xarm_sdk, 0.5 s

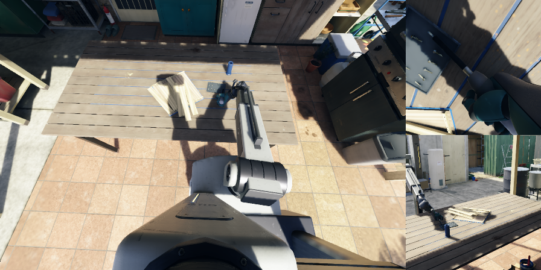R 631 111 40, 14 97 -22, -14 -20 -97, 0, tips 35 66 102, 19 32 74, 5 28 74, -9 26 69, -20 27 69. Base. Camera 10 173 884, 36 1 -93, 3 -100 0
arm.set_servo_cartesian([631.1, 110.8, 39.8, -102.6, 6.3, -9.4])
arm.set_gripper_position(0)
arm.move_thumb(35.4, 66.0, 101.7)
arm.move_index(18.6, 31.9, 74.4)
arm.move_middle(5.4, 28.3, 74.4)
arm.move_ring(-8.6, 25.7, 69.0)
arm.move_little(-20.3, 26.9, 69.5)
base.move(0.0, 0.0, 0.0)

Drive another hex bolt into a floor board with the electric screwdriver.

arm.set_servo_cartesian([629.9, 110.8, 42.6, -102.5, 6.9, -9.4])
arm.move_thumb(33.5, 67.8, 100.4)
arm.move_index(19.1, 31.5, 72.6)
arm.move_middle(5.5, 28.6, 73.5)
arm.move_ring(-8.3, 28.8, 52.1)
arm.move_little(-18.0, 27.1, 46.5)
base.move(0.0, -0.1, 0.0)
